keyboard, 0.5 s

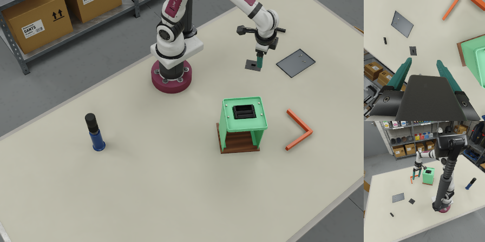R 297 1114 998, 15 95 28, -38 31 -87, 68. Camera 2135, 0 84 54, 100 0 0

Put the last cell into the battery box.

> d36 f44 w107 i5 q30 l12
